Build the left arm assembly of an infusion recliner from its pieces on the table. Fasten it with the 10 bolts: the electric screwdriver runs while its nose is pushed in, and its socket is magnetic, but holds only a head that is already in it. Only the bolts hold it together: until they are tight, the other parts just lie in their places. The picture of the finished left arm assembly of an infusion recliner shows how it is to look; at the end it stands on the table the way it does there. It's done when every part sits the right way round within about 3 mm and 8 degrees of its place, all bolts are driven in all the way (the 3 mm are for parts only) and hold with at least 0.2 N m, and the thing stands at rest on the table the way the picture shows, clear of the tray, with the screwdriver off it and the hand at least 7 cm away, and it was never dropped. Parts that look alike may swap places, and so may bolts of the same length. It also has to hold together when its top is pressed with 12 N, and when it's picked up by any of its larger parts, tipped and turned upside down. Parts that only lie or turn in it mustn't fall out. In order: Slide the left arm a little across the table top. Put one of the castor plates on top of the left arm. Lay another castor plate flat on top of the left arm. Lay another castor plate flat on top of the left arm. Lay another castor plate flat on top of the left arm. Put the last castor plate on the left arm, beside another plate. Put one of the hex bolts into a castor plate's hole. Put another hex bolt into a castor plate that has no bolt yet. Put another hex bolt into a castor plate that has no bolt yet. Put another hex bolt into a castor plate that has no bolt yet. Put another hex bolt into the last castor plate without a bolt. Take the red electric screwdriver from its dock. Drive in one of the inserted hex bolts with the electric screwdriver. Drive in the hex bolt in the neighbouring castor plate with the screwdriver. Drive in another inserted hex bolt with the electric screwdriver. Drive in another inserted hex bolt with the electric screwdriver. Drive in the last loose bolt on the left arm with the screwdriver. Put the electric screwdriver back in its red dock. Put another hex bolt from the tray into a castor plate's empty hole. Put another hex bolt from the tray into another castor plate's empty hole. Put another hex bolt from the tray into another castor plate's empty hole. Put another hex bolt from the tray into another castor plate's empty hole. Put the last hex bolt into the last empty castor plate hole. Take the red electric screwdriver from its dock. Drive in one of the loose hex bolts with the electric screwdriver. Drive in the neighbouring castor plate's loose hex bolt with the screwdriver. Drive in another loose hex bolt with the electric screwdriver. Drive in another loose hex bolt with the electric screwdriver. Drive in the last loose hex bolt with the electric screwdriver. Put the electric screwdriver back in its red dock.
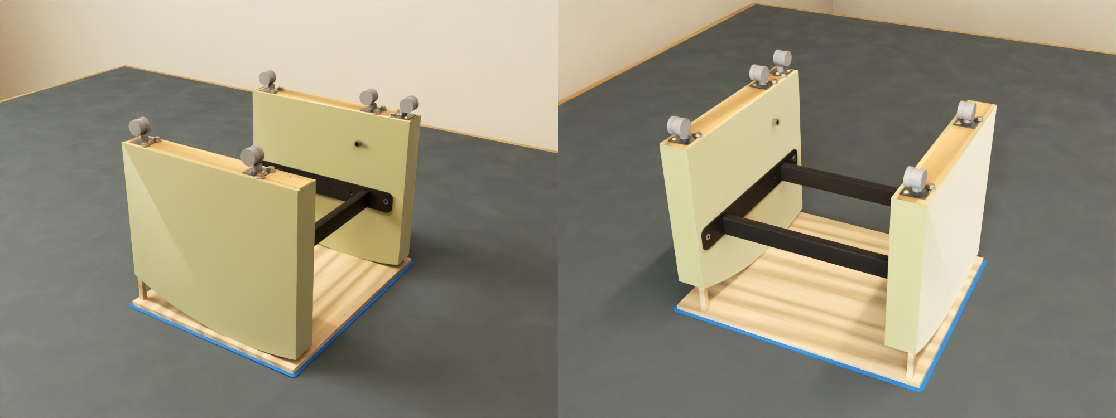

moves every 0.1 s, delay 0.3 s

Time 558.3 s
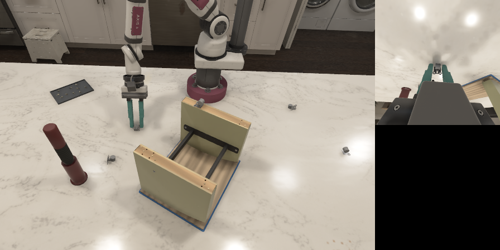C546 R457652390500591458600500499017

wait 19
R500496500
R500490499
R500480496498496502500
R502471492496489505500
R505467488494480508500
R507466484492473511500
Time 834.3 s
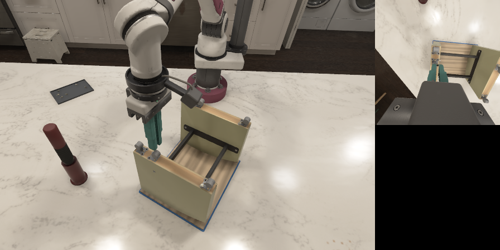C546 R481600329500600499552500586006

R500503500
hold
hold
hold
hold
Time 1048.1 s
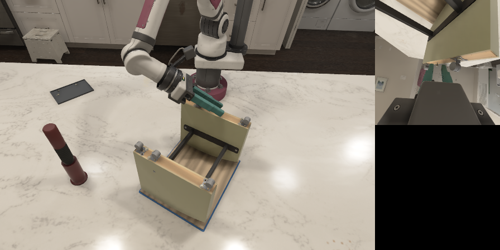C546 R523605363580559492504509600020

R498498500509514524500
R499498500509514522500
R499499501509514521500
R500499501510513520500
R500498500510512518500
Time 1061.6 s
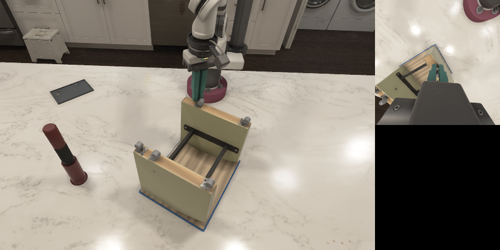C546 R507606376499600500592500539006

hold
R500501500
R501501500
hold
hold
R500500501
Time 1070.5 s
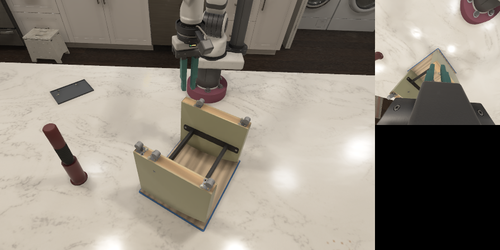C546 R498600381499600499596501526015

R455512524501518503500
R456512525501518502500
R456513526500518502496
R455513526500518503500
R455513527501518503500
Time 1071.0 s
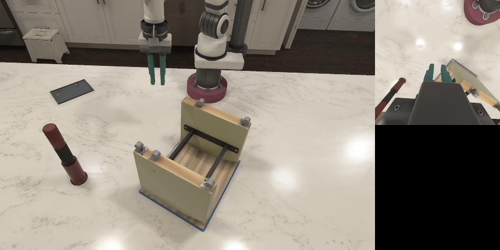C546 R476606394498600499600502494018

R456514529501518503500
R457515529501518503500
R457516528501518503500
R456516527501519503500
R454517527501519503500
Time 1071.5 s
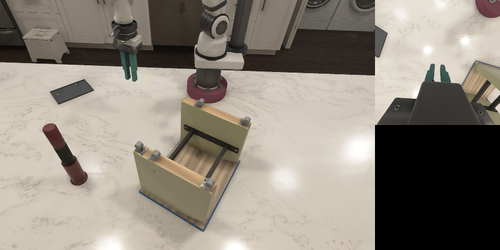C546 R452613409496600499592503462014

R455517527501518502500
R455515526501518502500
R455516525501518503500
R454518526501518503500
R455519526501518503500
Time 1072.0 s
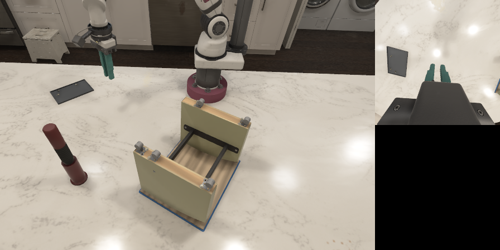C546 R429622423495600501574505433014

R456517525501518503500
R458516524501518503500
R460517525501517503500
R462519524501516503500
R463520522500516503500
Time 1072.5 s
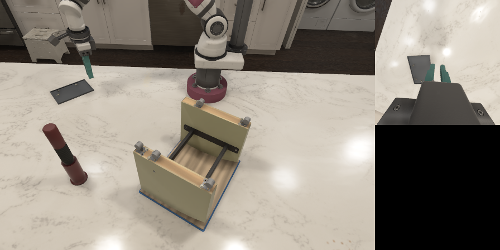C546 R406631437494600504548507413014

R467521518500514503500
R473523514501511502500
R482521510501507502500
R490516504
R496509501
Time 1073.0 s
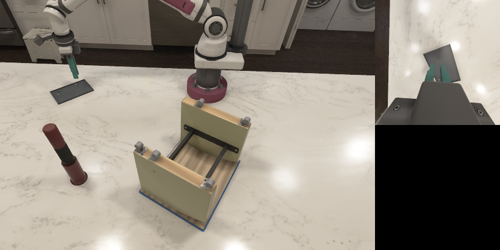C546 R387640449493600507521508402014

R499504500
hold
hold
hold
hold
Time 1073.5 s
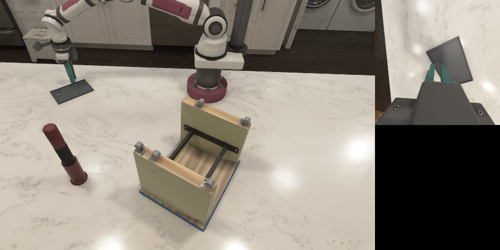C546 R382647452492599508515509401014

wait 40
R499502500
R499505500
R499509500
R499511500500501500500
R500509500
R500506500
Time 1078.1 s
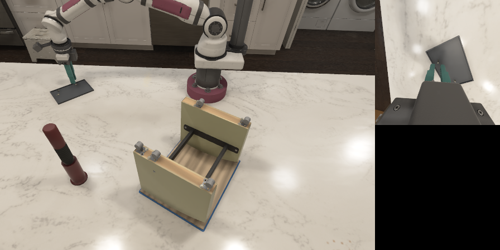C546 R382648452492599508515509401014

R500504501
hold
R500501500
hold
R500501500
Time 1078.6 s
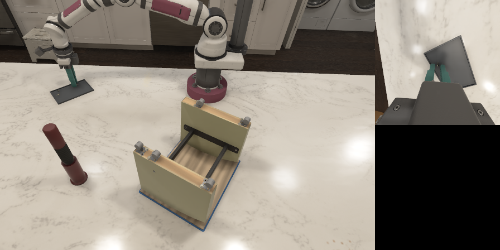C546 R382652452492599508514509401014

R500501500500500500486
hold
hold
hold
hold
hold
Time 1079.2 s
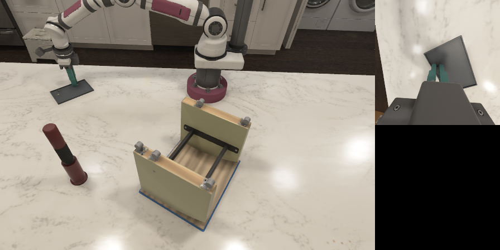C546 R382653452492599508514509401007

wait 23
R500497500
R500491499
R504483495498497499500
R511475489496493497500
R519472480493489495500
R527471470490485494500
R532473464487482493500
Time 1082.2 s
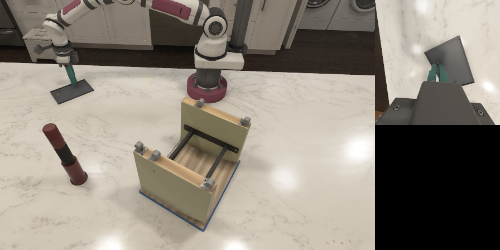C546 R382649451492599507515508402006

R535476463486481492500
R536478462485480493500
R537478460484480494500
R537478459484480494500
R536479460484481495500
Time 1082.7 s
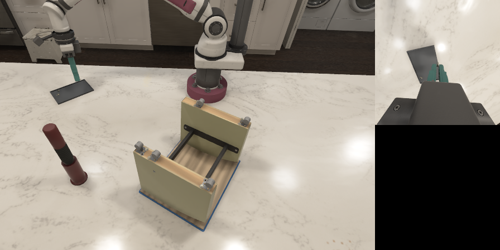C546 R396635435502599488542489410006

R536480459483481496500
R536481458482482496500
R537482458482483497500
R539482460482483498500
R539482461482484499500
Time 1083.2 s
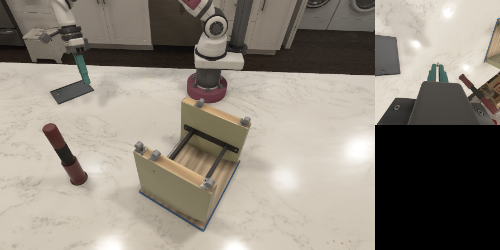C546 R415623414517592465568463437006

R538483461481485499500
R538483460481486500500
R538482459481487501500
R538482458482488501500
R538483456481489502500
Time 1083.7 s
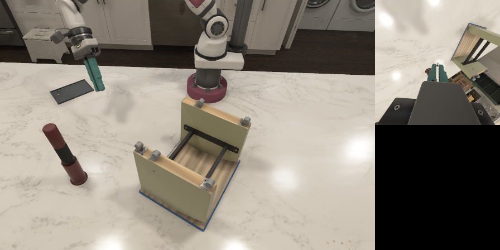C546 R434614392531577445581448473006

R538485456481490503500
R538486458482492503500
R537486459482493504500
R535486460482494505500
R534487461483495505500
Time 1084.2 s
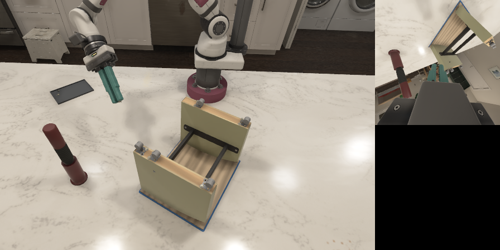C546 R454605369541558430586449509006

R535488460483496506500
R535489459484497507500
R535490460484499507500
R535492460485500507500
R536495460486501508500
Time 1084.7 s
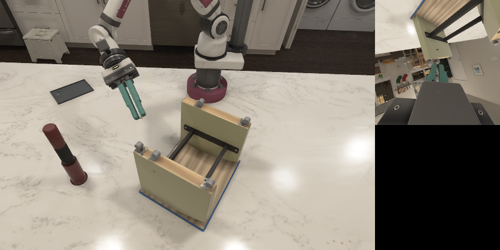C546 R473599347545540420588465531006

R537500460487501509500
R537504461488502510500
R531509468491502509500
R521515480494502506500
R511516489496502503500
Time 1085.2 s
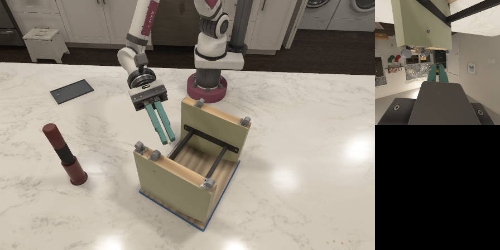C546 R492595325540525412592487538006

R504514495
R501509498
hold
R500501500
hold
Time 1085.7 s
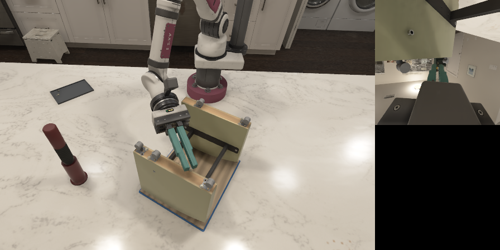C546 R502602315535519408593500536006

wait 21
R500501500500500502500
R500502500499500503500
R500502500498500504500
R500502500498500505500
R500502500499500504500
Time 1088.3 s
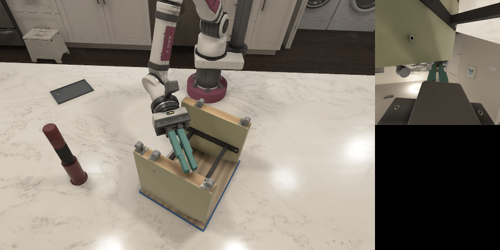C546 R502603315535520408593502536006

hold
R500501499
R499501499
R499501500
R500501500
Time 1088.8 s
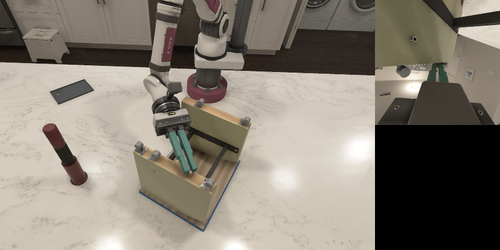C546 R502604315534520408593508536006

R500501500500500500514
hold
R500500500
hold
R500500500502500501500
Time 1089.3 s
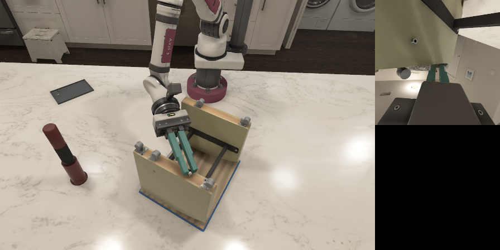C546 R501605314534520408593508536016

R500500500505501502500
R500500501509503503500
R500499501514504505500
R500499501519505506500
R500500501522505506500
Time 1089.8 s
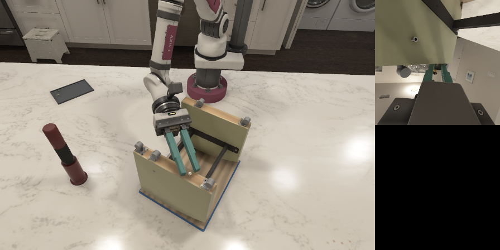C546 R502605314532525409593508535020

R499499501521505506500
R499499501518505505500
R499499501516505504500
R499499501514504503500
R499499501512504503500
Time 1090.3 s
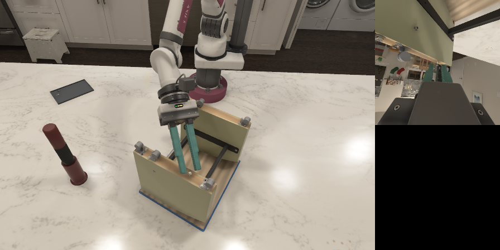C546 R502605315521558421595506530020

R499499502511504502500
R500499502511503502500
R500500501512503502500
R500500501514504502500
R500500501517505503500
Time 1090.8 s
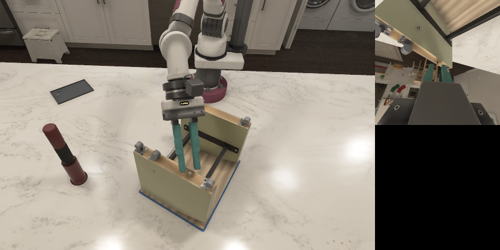C546 R501604315513576436597504524020

R499501501520505503500
R498501501522506503500
R498500502522506504500
R499499501521506503500
R500500500519505502500
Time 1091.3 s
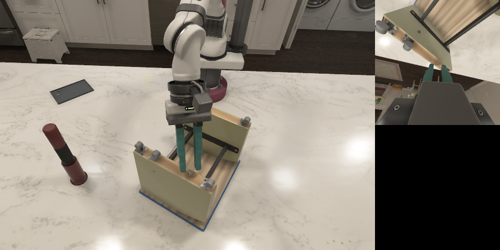C546 R501604316506592461598502518020

R499500500516504501500
R500500500512502501500
R501500500508502501500
R501500500505501500500
hold
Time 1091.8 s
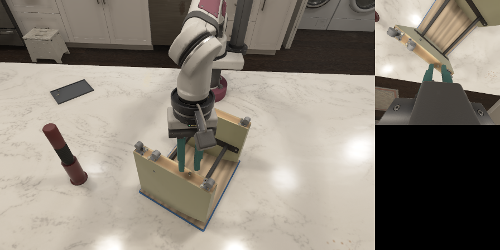C546 R500603316500600494600501509020

hold
hold
hold
hold
hold
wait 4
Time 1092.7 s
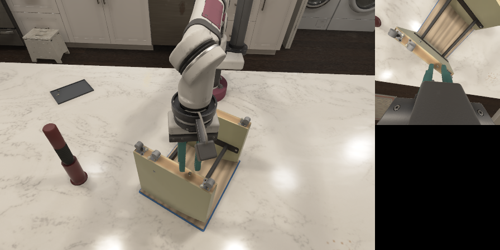C546 R501603316500600500600500508020

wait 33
R500501500
R500502500
R500503500
R500505500
R500506501
R500505500
R501503499
R501503500
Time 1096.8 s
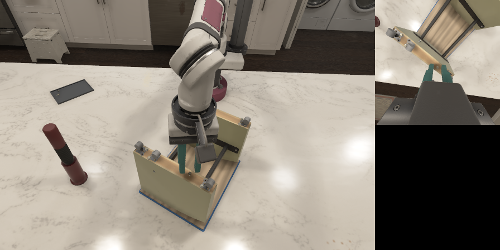C546 R501605316500600501600500508020

hold
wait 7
R500500500500500500480
hold
hold
hold
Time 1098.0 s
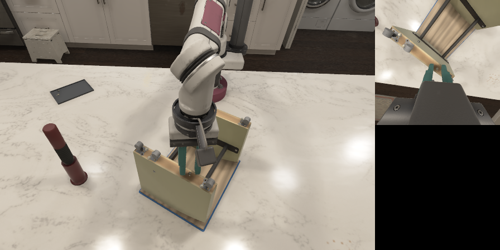C546 R501607316500600500600500508020

hold
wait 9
R500498500
R501494499500501500500
R508491497500503500500
R518491495500506500500
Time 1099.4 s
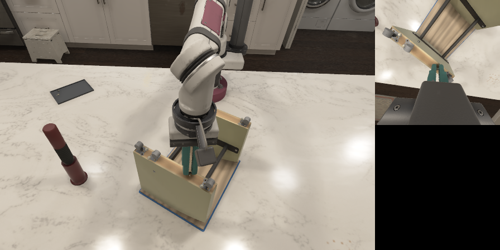C546 R501607316500600500600500508006

R520495494500506500500
R516500495500505500500
R509505497500503500500
R504508498
R501507499
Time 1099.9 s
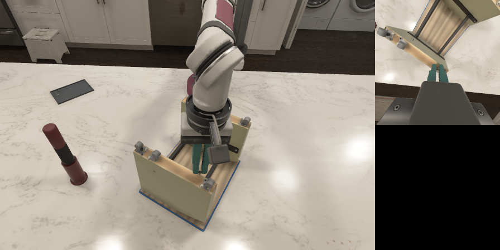C546 R507603314499600500600501501006

hold
hold
hold
hold
hold
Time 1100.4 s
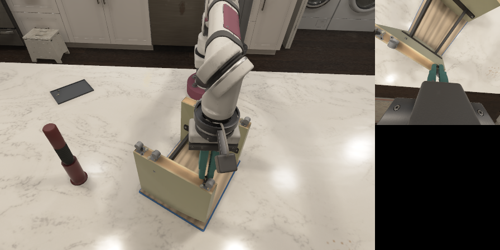C546 R509606313499600501600501498006

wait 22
R500501500
R500502500
R500502500
R500502500
hold
hold
hold
R501500500
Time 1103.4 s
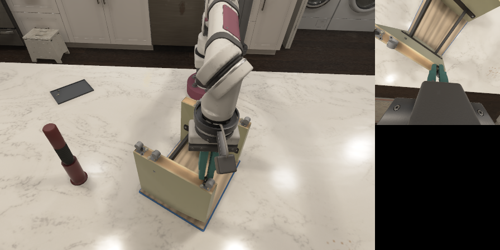C546 R509606313499600501600501498006

R501501501
hold
R500500501
hold
hold
R499499501
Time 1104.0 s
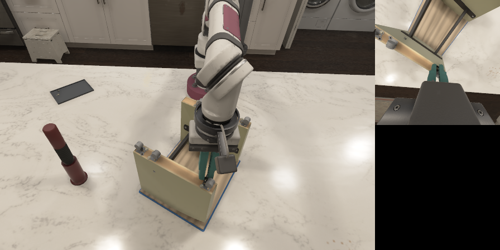C546 R509607313499600500600501498006

R499500500
R500501500
R500502500
hold
hold
hold
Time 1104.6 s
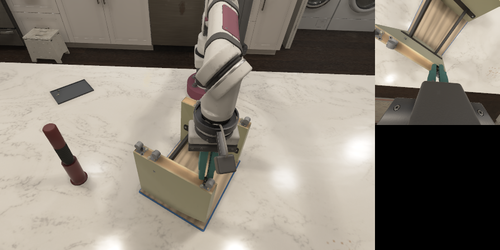C546 R509607313500600500600500498006

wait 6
R500501500
R500502500
R500502500
R500502500
R500502500
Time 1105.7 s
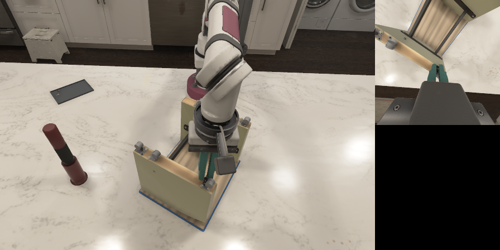C546 R509607313499600501600501498006

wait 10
R500502501500501500514
R500502501500501500509
hold
R500501500
hold
hold
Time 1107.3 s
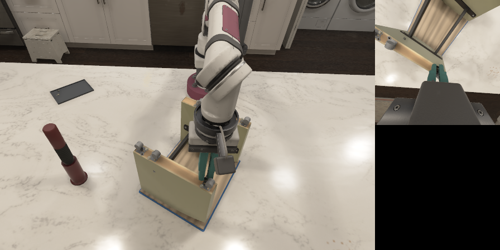C546 R509608313499600500600501497010

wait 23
R500499501
R501494503
R500487507500499500500
R495482513500497500500
R487481519500495500500
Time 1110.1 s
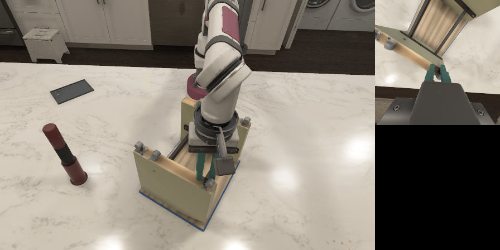C546 R509608314499600500600501497015

R477489525500490500500
R469498529500486500500
R465505532499484500500
R463508533499483500500
R462510534499482500500
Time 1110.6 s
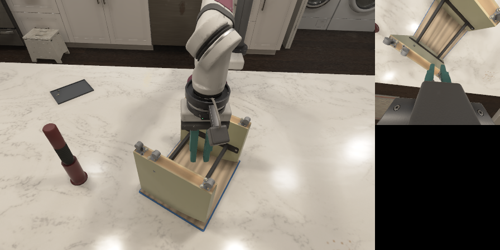C546 R504600322499600499600501506015

R461510534500482501500
R462512534500482502500
R462513533499482502503
R461514533499482502500
R461514532500482502500
